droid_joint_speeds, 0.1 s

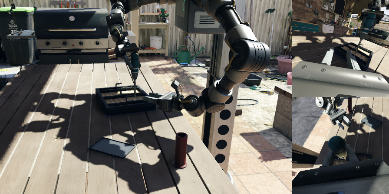R joints 80 6 -107 95 -31 16 -120, 368 142 224, -40 65 -64, 86 52 -1, 36. L joints -22 60 -55 103 45 31 -140, 313 323 131, 81 -58 -2, -58 -81 1, 40. Torso joints 839. Base. Camera 407 1458 543, -7 -94 -34, -100 7 2

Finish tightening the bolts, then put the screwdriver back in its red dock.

[0.14, 0.06, 0.12, 0.28, -0.06, -0.09, 0.22, 0.76, 0.00, 0.00, 0.00, 0.00, 0.00, 0.00, 0.00, 0.63, -0.001, 0.000, 0.000, 0.00]
